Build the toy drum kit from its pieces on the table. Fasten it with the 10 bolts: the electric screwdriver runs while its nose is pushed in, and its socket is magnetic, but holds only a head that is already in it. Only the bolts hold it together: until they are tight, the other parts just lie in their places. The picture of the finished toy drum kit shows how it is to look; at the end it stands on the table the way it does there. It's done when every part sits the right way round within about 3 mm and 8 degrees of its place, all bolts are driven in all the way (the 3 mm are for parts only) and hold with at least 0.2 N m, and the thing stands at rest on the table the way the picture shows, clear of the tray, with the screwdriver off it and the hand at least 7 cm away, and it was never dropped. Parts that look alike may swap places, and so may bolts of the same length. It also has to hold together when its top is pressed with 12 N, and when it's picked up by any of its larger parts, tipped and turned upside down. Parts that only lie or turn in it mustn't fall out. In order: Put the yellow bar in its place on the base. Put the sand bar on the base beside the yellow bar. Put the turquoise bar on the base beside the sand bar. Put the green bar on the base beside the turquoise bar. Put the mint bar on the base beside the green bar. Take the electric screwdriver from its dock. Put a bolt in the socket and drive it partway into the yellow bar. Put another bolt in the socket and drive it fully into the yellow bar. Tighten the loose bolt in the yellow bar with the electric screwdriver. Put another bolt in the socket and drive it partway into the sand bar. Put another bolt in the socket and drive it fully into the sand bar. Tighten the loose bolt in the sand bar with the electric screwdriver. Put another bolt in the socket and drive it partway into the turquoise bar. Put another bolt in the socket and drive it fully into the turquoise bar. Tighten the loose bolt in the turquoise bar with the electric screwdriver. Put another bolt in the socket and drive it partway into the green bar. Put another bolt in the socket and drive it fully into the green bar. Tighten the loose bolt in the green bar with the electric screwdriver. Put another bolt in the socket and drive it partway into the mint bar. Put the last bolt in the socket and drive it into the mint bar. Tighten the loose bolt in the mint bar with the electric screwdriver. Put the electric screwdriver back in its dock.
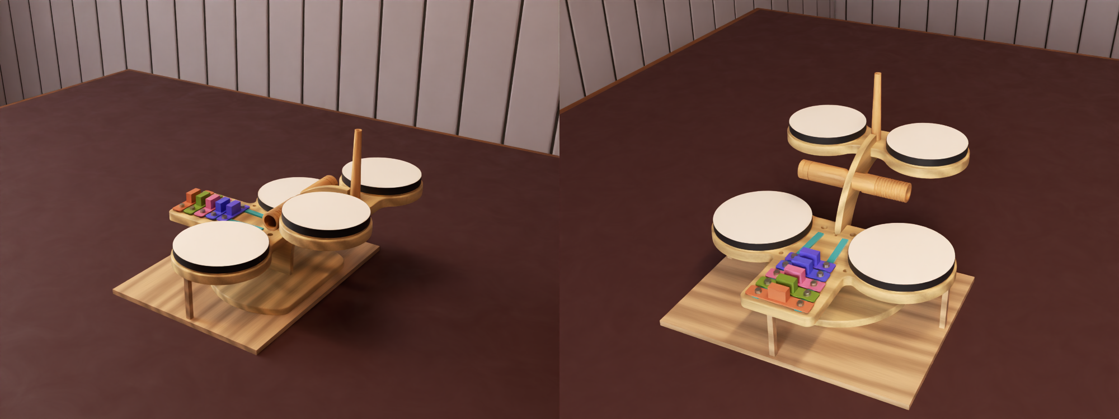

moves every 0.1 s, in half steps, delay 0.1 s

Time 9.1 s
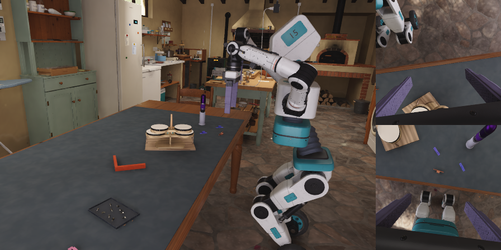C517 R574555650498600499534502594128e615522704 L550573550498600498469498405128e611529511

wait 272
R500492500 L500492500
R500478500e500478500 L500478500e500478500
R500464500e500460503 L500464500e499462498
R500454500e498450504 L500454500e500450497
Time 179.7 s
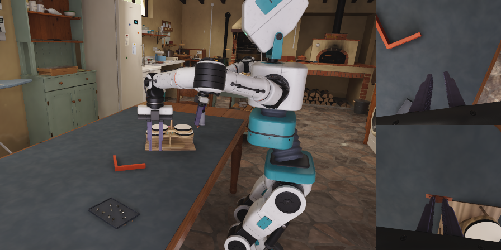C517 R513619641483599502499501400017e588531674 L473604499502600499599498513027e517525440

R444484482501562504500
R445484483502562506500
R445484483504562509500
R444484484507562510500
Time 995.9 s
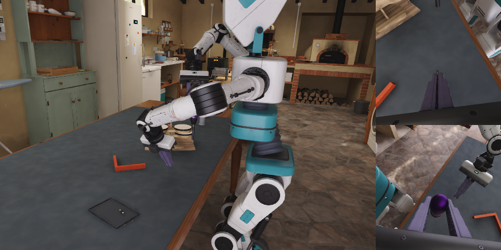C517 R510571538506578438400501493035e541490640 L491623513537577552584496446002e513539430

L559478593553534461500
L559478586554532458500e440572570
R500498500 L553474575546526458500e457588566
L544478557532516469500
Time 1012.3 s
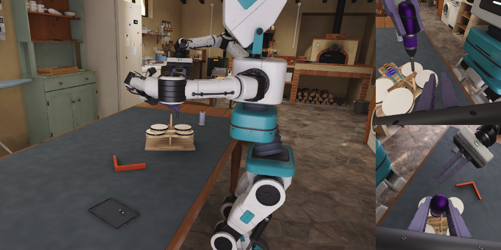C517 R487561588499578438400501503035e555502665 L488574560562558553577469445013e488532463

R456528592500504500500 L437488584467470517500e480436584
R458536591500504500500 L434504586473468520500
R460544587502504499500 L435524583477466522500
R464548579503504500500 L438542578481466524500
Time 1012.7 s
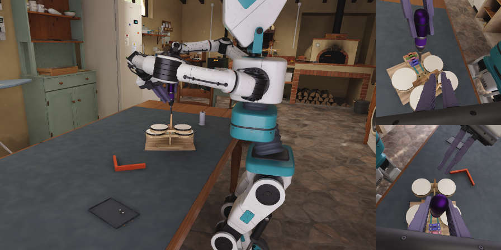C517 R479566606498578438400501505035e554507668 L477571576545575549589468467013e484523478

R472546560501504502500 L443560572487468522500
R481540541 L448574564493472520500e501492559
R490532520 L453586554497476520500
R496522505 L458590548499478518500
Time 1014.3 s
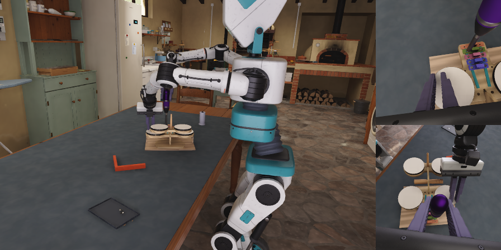C517 R473580620496579438400501508035e550515669 L454617606498587549599497511013e484533509

hold
hold
hold
hold
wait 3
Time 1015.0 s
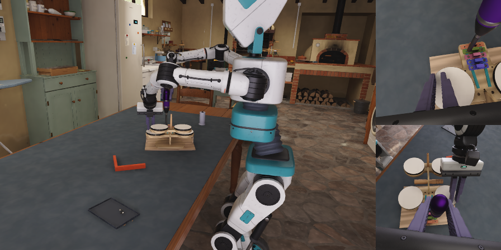C517 R473580620496579438400501508035e550515669 L454617606497587549599497511012e484533509

hold
hold
hold
hold
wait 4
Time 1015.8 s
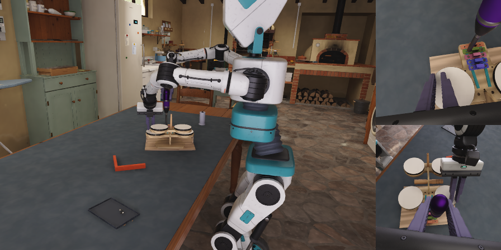C517 R473580620496579438400501508035e550515669 L454617606497587549599497511012e484533509

hold
hold
hold
hold
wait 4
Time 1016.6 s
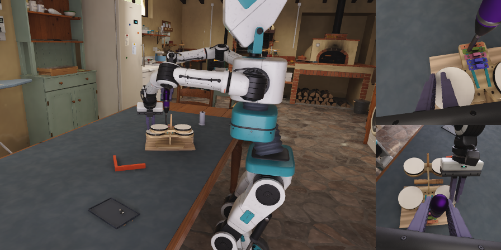C517 R473580620496579438400501508035e550515669 L454617606497587549599497511012e484533509

hold
hold
hold
hold
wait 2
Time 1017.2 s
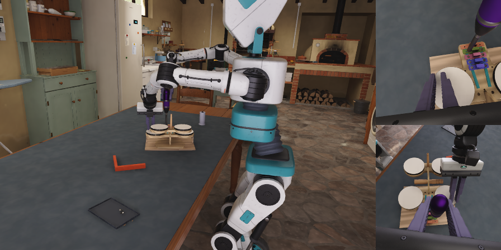C517 R473580620496579438400501508035e550515669 L454617606497587549599497511012e484533509

hold
hold
hold
hold
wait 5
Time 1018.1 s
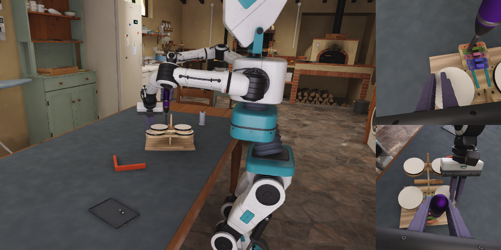C517 R473580620496579438400501508035e550515669 L454617606497587549599497511012e484533509

hold
hold
hold
hold
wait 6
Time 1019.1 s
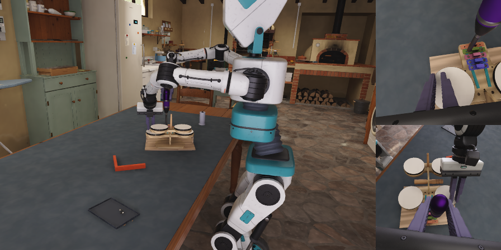C517 R473580620496579438400501508035e550515669 L454617606497587549599497511012e484533509

hold
hold
hold
hold
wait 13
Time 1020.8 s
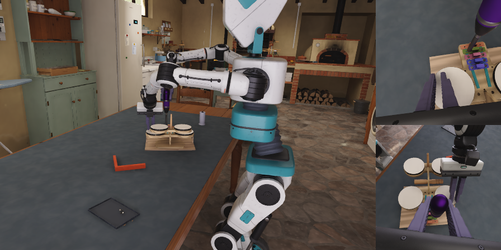C517 R473580620496579438400501508035e550515669 L454617606497587549599497511012e484533509

hold
hold
hold
hold
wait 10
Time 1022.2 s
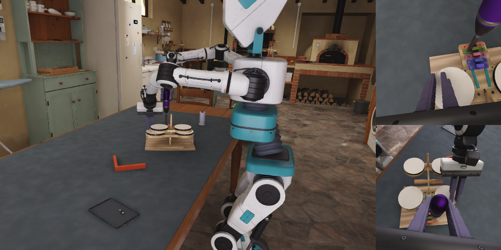C517 R473580620496579438400501508035e550515669 L454617606497587549599497511012e484533509

hold
hold
hold
hold
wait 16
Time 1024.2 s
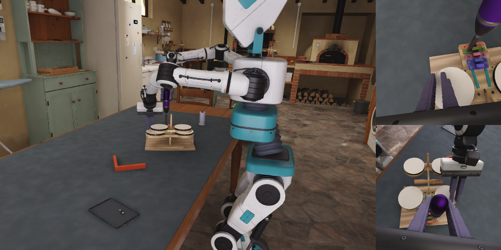C517 R473580620496579438400501508035e550515669 L454617606497587549599497511012e484533509

hold
hold
hold
hold
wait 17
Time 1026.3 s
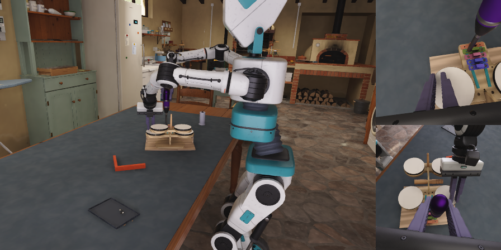C517 R473580620496579438400501508035e550515669 L454617606497587549599497511012e484533509

hold
hold
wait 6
R500502503
R498506507
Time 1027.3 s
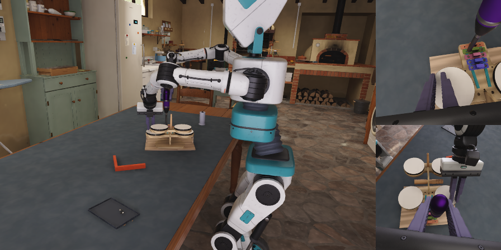C517 R473580621496579438400501508035e550516669 L454617606497587549599497511012e484533509

R497508510
R499508506
R498506501
R498506501
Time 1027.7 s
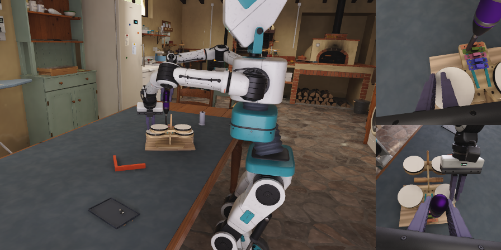C517 R473582622496579438400501508035e550517669 L454617606497587549599497511012e484533509

R498506501
hold
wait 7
R499498498
hold
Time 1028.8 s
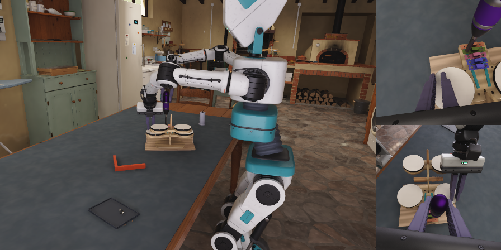C517 R473583622496579438400501508035e550517669 L454617606497587549599497511012e484533509

R499500498
hold
hold
R500500503
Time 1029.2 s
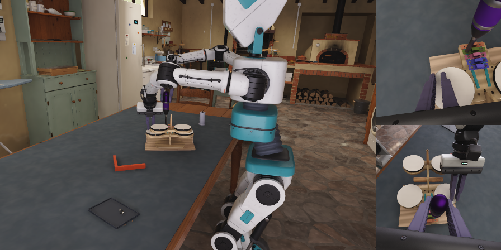C517 R472583621496579438400501508035e550517669 L454617606497587549599497511012e484533509

R498500501
hold
R499500498
hold
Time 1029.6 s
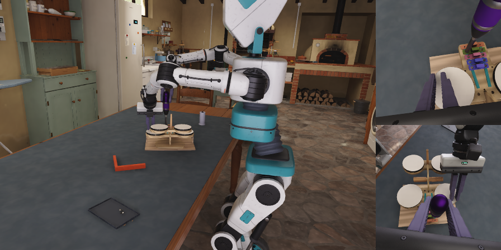C517 R472583621496579438400501508035e550517669 L454617606497587549599497511012e484533509

R502500499
R501500502
hold
R498500501
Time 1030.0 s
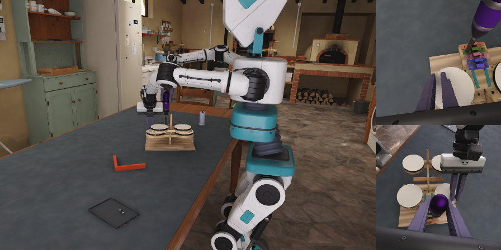C517 R473583621496579438400501508035e550517669 L454617606497587549599497511012e484533509

hold
R497500500
hold
hold
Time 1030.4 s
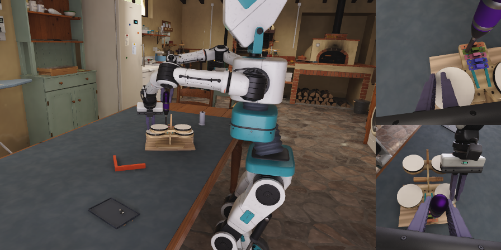C517 R472583621496579438400501508035e550517669 L454617606497587549599497511012e484533509

hold
hold
hold
hold
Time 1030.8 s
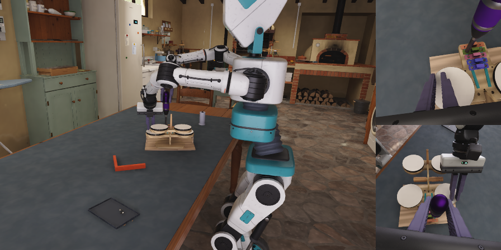C517 R472583621496579439400501508035e550517669 L454617606497587549599497511012e484533509

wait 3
R500502500
R498506501
R498510501
R498514501
R500514500
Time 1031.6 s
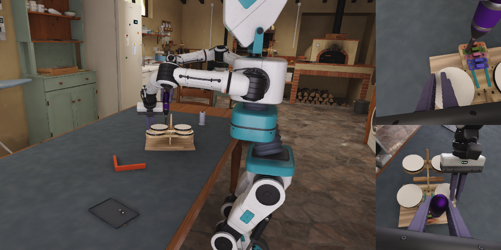C517 R472584621496579438400501508035e549518669 L454617606497587549599497511012e484533509

hold
R500512500
hold
hold
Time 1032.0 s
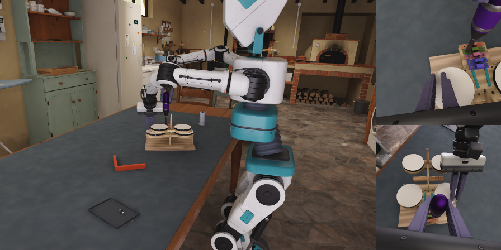C517 R472584621496579438400501508035e550518669 L454617606497587549599497511012e484533509

hold
hold
R498512501
hold
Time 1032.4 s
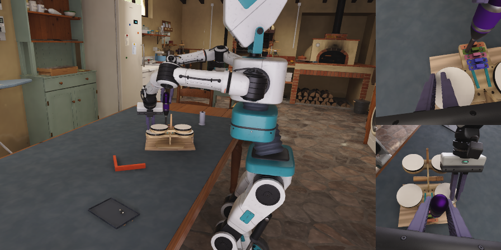C517 R472584621496579438400501508035e550518669 L454617606497587549599497511012e484533509

hold
R499512498
hold
hold
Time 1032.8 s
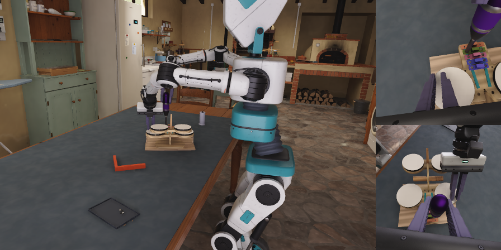C517 R472585621496579439400501508035e549518669 L454617606497587549599497511012e484533509

hold
R498512501
hold
hold
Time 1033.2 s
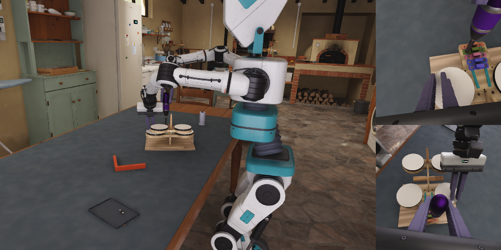C517 R472585621496579438400501508035e549518669 L454617606497587549599497511012e484533509

hold
hold
hold
hold
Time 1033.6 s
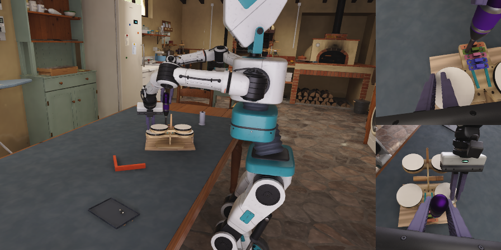C517 R472585621496579438400501508035e549518669 L454617606497587549599497511012e484533509

hold
hold
hold
hold
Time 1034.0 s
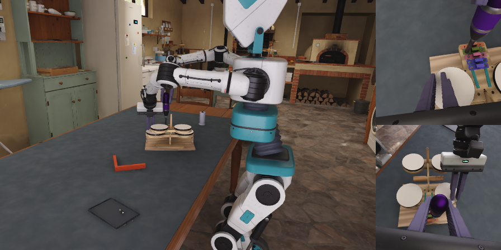C517 R472585621497579438400501507035e549518669 L454617606497587549599497511012e484533509

hold
hold
hold
hold
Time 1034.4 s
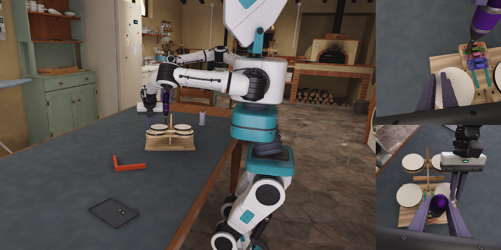C517 R472585621496579438400501508035e549518669 L454617606497587549599497511012e484533509

hold
R500508500
R500502500
R500494500
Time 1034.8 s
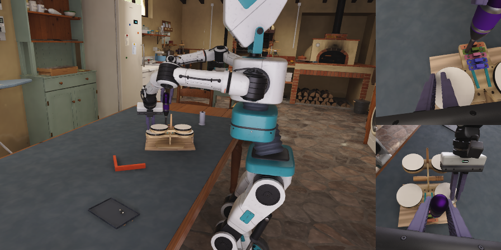C517 R472584621496579438400501508035e549518669 L454617606497587549599497511012e484533509

R498486501
R503478500
R507468500
R520478500
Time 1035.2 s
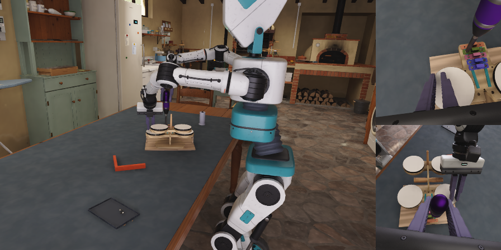C517 R473580621496579438400501508035e551516669 L454617606497587549599497511012e484533509

R536492501
R542500504
R537502503
R523500501
